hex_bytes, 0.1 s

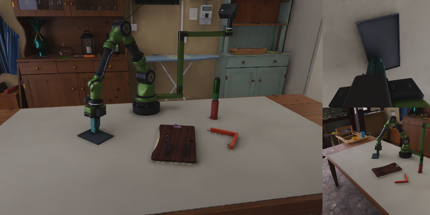R -328 489 963, -9 99 -12, -57 -15 -81, 7. Camera 507, 0 36 93, 100 0 0

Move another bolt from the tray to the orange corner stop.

8008087CD800800800EBE
